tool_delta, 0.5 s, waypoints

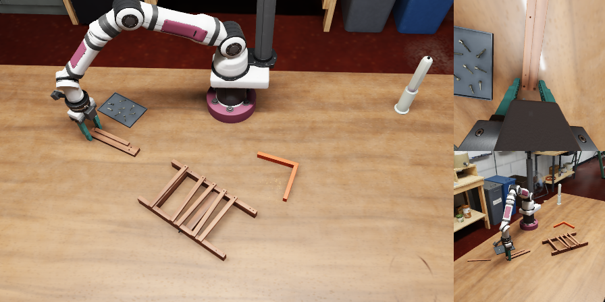R -469 1067 783, 0 100 0, -46 0 -89, 40. Camera 1084, -2 84 55, 100 3 0

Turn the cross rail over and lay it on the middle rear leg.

R500500504500500500497
